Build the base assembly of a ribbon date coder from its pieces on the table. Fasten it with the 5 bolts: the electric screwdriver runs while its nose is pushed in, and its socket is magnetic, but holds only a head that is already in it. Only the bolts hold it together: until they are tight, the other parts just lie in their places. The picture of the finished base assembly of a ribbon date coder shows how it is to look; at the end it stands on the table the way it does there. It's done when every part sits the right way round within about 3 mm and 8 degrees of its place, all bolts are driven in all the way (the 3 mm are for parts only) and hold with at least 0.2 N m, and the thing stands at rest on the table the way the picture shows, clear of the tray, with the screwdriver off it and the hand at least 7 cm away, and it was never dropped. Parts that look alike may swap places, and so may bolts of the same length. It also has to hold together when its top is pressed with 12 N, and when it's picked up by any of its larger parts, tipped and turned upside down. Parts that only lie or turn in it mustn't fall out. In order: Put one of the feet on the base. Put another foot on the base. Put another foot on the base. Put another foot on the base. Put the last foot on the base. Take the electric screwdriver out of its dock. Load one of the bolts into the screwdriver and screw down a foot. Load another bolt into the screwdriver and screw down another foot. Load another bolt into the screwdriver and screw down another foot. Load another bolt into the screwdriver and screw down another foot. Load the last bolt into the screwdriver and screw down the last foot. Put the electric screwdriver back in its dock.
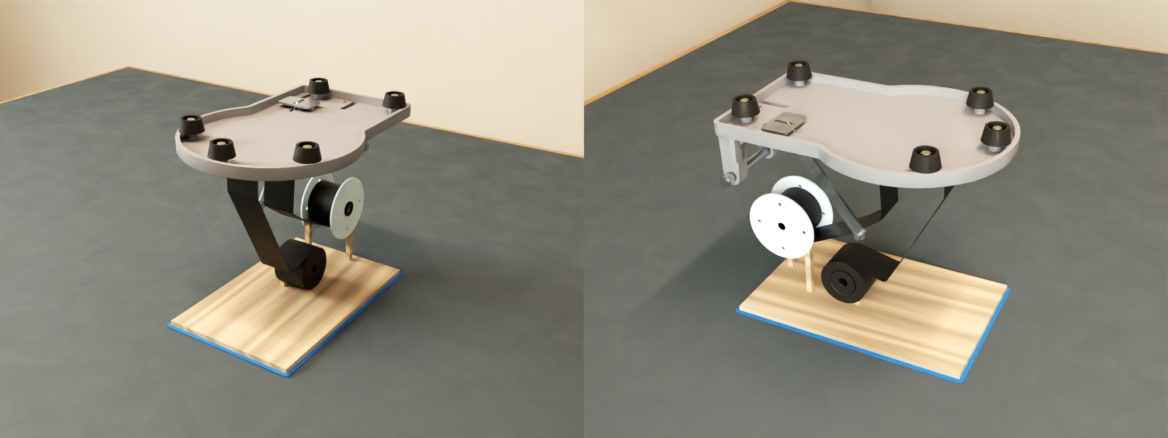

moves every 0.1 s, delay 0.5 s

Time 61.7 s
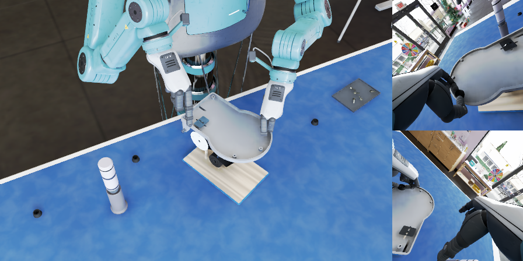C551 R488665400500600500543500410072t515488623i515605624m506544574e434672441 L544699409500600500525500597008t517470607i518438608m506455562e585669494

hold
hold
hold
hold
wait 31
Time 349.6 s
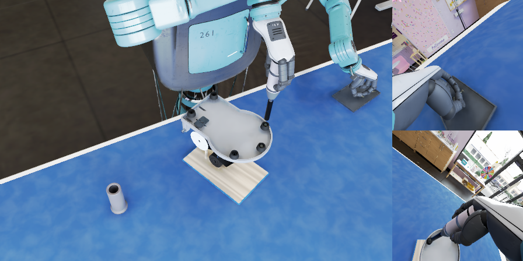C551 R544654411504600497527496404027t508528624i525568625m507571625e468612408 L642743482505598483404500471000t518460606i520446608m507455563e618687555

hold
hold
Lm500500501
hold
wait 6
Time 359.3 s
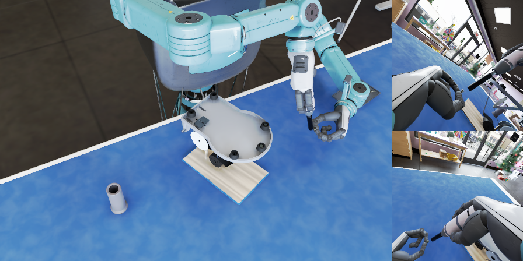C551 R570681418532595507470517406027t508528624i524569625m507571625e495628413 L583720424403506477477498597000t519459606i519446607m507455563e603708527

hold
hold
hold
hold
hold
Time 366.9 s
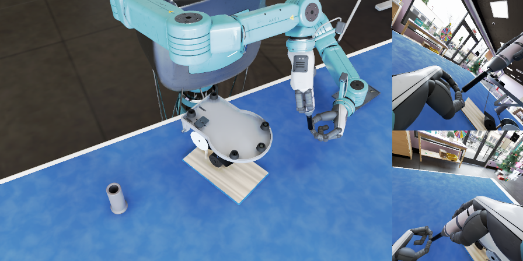C551 R570680418532595507470517406027t508528623i525569626m507571625e495628413 L579719422403514479479501598000t518459606i519446608m507455563e605707526

L498495499
L498495500
L498495500
L498495500
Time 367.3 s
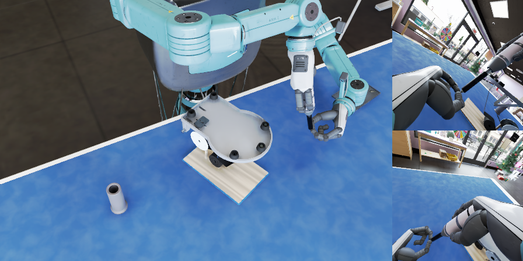C551 R570680418532595507470517406027t508528623i525569626m507571625e495627413 L579718422403514479479500598000t518459606i519446608m507455563e605707526

hold
hold
L499499499
Rt504517496 L500501500
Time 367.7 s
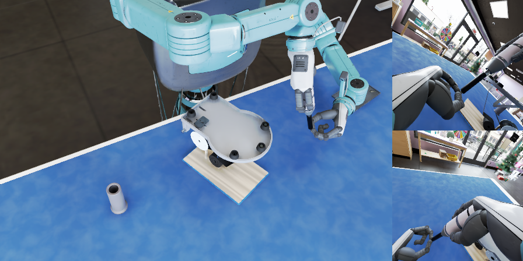C551 R570680418532595507470517406027t508528623i525569626m506571625e495627413 L579717422403515479479501598000t517459606i519446608m507455563e605707526

L500501500
hold
hold
hold
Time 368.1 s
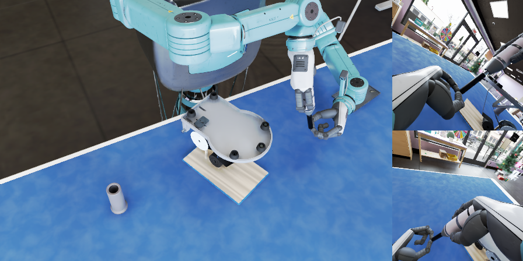C551 R570680418532595507470517406027t508528623i525569626m506571625e495627413 L579716422403514479479500598000t518459606i519446608m507455563e605707526

hold
hold
hold
Ri498493498
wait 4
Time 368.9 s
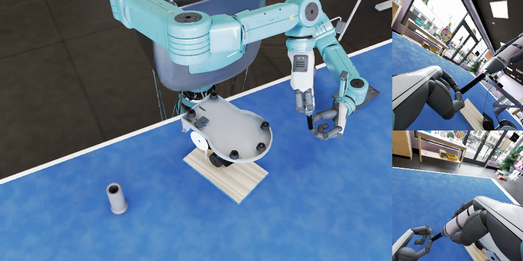C551 R570680418532595507470517406027t508528624i524569626m506571625e495627413 L579716422403514479479501598000t518459606i519446608m507455563e605707526

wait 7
Lt502491494i502510493
L500500500t500498499i500503499
L501501500t500501500i500499500
L503501500t500502500i500498500
L506501501500500499500t500502500i500497500
L512503504t500503500i500497500
L514505505t501505500i500495500m500501503
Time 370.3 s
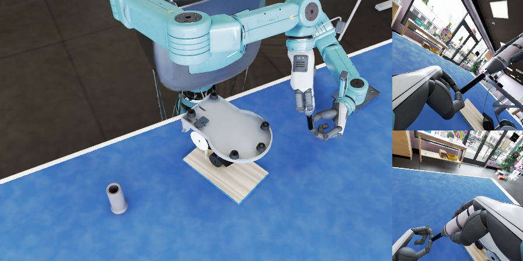C551 R570680418532594507470517406027t508528624i524569625m506571625e495627413 L579716422403514479479501598000t517459606i519446608m507455563e605707526

Rt503517495 L508505503t500505500m500500506
L502502501i499497500m500502507
Lm500500506
Lm499500505
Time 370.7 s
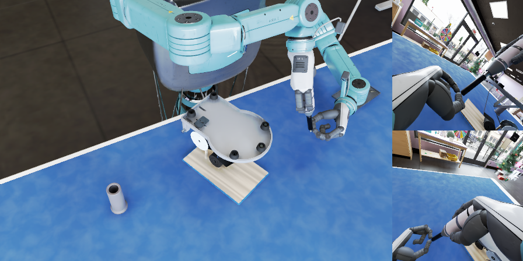C551 R570681418532594507470517406027t508528624i524569625m506571625e495628413 L580717422403514479479501598000t517461606i519444608m507455563e605707526

Lm500500502
Lm500500502
hold
hold
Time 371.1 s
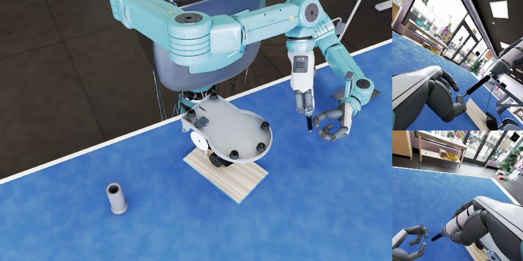C551 R570681418532595507470517406027t508528624i524569625m506571625e495628413 L584718423403515479479501598003t518466606i518439608m507457570e606707526

Lm500500501
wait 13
Rt503517495
hold
hold
hold
hold
hold
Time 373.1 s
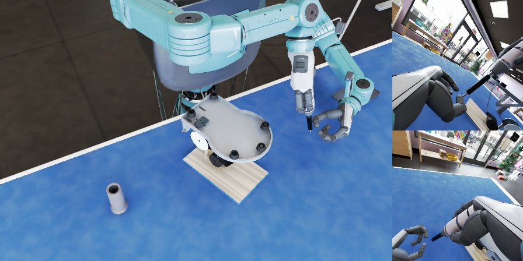C551 R570681418532595507470517406027t508528624i524569625m506571625e495628413 L584718423403515479479501598004t517467606i518439608m507457574e606707526

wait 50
R499497500 L501499501
R498491499 L506496505500501498500
R495482497 L512494511500502494500
R489472493499498502500 L519495519500503489500e518484513
R481466489498497504500 L524497525500505485500
R476464486497496504500e477474496 L527500529500506483500
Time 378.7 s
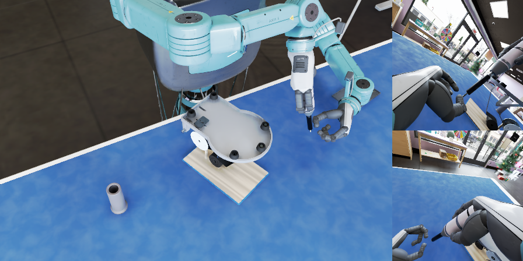C551 R570681418532595507470517406027t507528623i524569625m506571625e495628413 L584718423403515479479501598004t517467606i518439608m507457574e606707526

R473466483497496505500e474471498 L528502531500506482500e519480520
R472466480497496506500 L528503532501505482500
R471469479497495506500e471476500 L527505532501506482500
R470468478497495506500e468473502 L528504531500506482500
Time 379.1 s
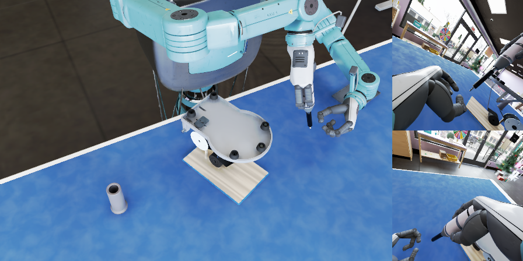C551 R567674417531595507470516406027t507528623i524569625m506571625e492624412 L589717427405523481481503598004t517467606i518439608m507457574e610703529

R468470478497495506500 L527506532500506482500
R467472477496495507500 L527507532501506482500
R466475476496494507500e468484502 L527508531501506482500
R465480475496494507500e465483505 L527507531500506482500
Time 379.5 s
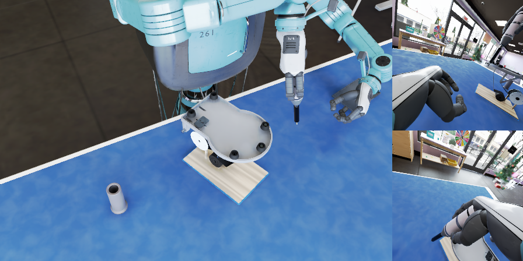C551 R558662411525597505474511404027t507528623i524569625m506571625e482614411 L599718439411544488489506599004t517467606i518439608m507457574e618694538

R464485477496495507500 L527506532500506482500
R469497479497495506500 L527507532501506482500
R476506483497496505500 L527508532501506482500
R485511490498498503500e486504497 L527509532501506482500
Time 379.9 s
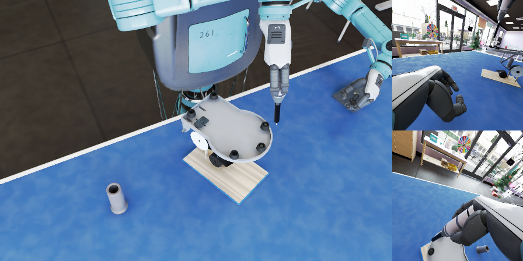C551 R542648401515599501482504402027t507528623i524569625m506571625e468606411 L613722454427569495500508600004t517467606i518439608m507457574e623686546

R493510496 L527510532501506482500
R499507499 L525511530501505483500
L521511526500504486500
R500499500 L515509518500503490500
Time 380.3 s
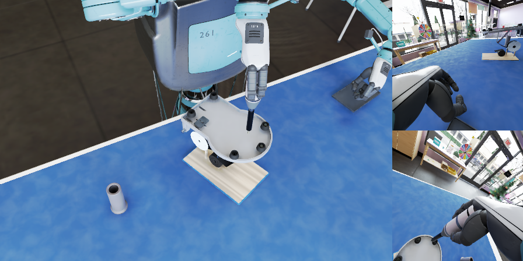C551 R529642392506600497489498401027t507528623i524569625m506571625e454602411 L624725466445583499509507599004t517467606i518439608m507457574e625677554

L509507512501502493500
L504504505501501496500
hold
hold
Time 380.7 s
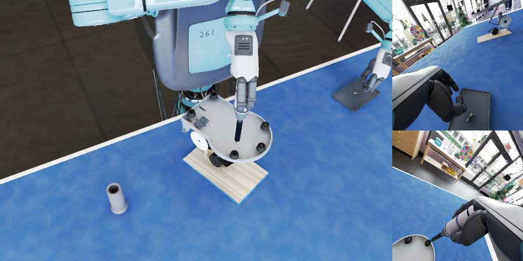C551 R523646388503600495492496400027t507528623i524569625m506571625e450604410 L637730479469595503519503598004t517467606i518439608m507457574e624672562

hold
L500500501
R500499500
hold
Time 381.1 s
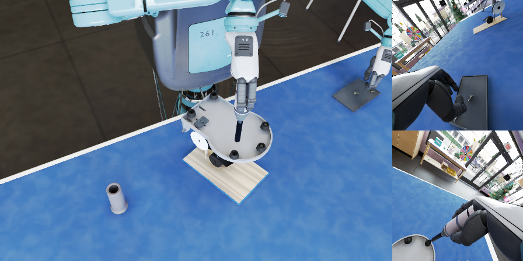C551 R523647388503600495492496400027t507528623i524569625m506571625e451604410 L644733486482598504523500597004t517467606i518439608m507457574e622672565

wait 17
R500502500
R500508500
R499513500
R499515499t504516496
R500514500
R500510500
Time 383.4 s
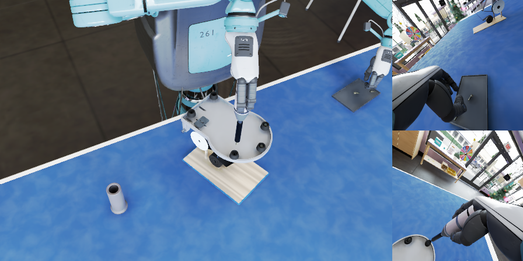C551 R523647388503600495492496400027t507528623i524569625m506571625e451604410 L643733486482598505523500597004t517467606i518439608m507457574e622672565

R499506500
R499504500
R499502500
hold
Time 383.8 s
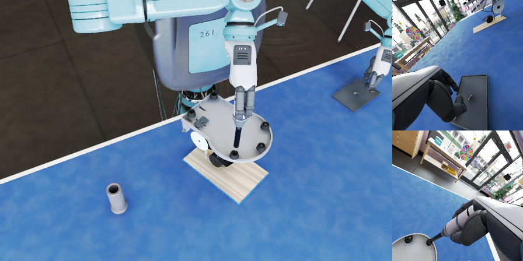C551 R523653387503600495492496400027t508528624i524569625m506571625e450606409 L643733486482598505523500597004t517467606i518439608m507457574e622672565

hold
hold
hold
Rt503516495
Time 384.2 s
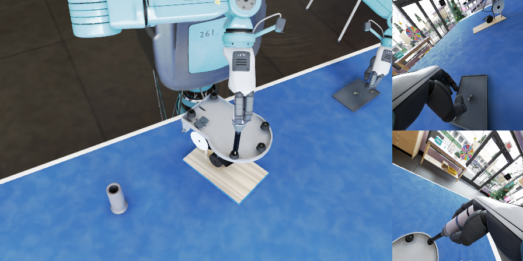C551 R523656387503600495492496400027t508528624i524569625m506571625e450608408 L643733486482598505523500597004t517467606i518439608m507457574e622672565

hold
hold
Ri499493498
hold
Rt502517496
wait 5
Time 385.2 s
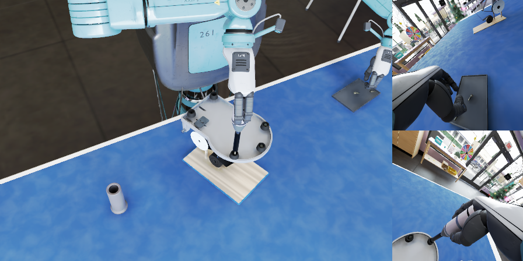C551 R523656387503600495492496400027t508527623i524569625m506571625e450608408 L643733486482598505523500597004t517467606i518439608m507457574e622672565

hold
hold
Rt504516495
hold
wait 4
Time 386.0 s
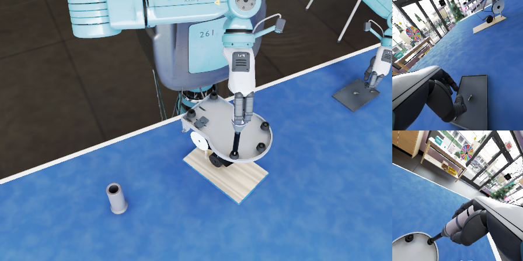C551 R523656387503600495492496400027t507528624i524568625m506571625e450608408 L643733486482598505523500597004t517467606i518439608m507457574e622672565

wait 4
R500500501
R500501501
R500502500
R500503500
R500499500
hold
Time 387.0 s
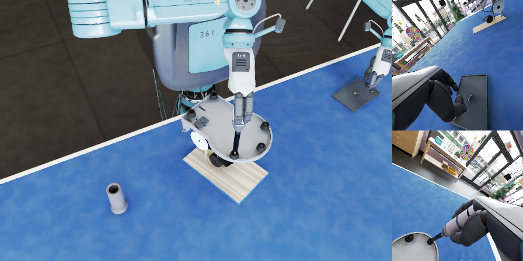C551 R523656387503600495492496400027t508527623i524569625m506571625e450608408 L643733486482598505523500597004t517467606i518439608m507457574e622672565

R500499500
hold
hold
hold
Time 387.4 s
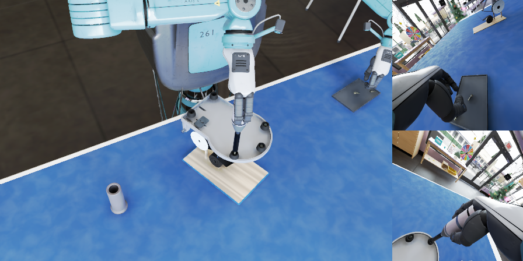C551 R523657388503600495492495400027t508527623i524568625m506570625e450609408 L643733486482598505523500597004t517467606i518439608m507457574e622672565

hold
hold
R499499500t503517496
hold
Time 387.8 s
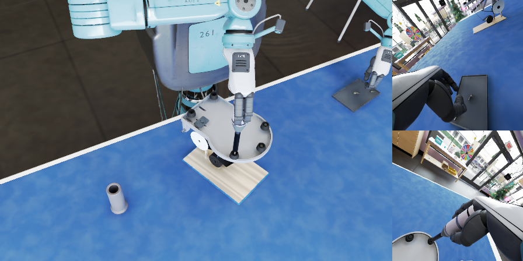C551 R523656388503600495492496400027t508527623i524568625m506570625e450609408 L643733486482598505523500597004t517467606i518439608m507457574e622672565

R499498499
hold
hold
hold
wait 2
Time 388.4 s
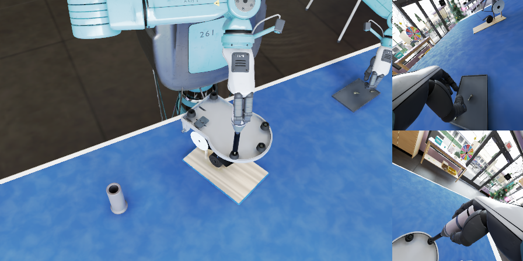C551 R523656388503600495492496400027t508527623i524568625m506570625e450609408 L643733486482598505523500597004t517467606i518439608m507457574e622672565

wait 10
R501499501
R501500501
R500501500
R500503500
R500504500
R500504501m500490496
R500503501
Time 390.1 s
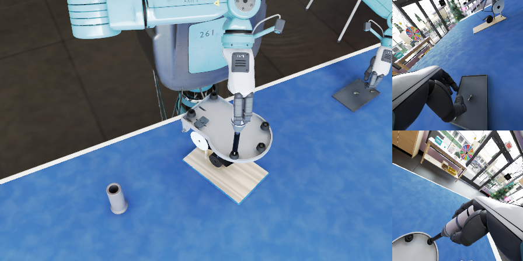C551 R523656387503600495492496400027t508528623i524568625m506571625e450609408 L643733486482598505523500597004t517467606i518439608m507457574e622672565

R500503500
R500502500
R500499500
hold
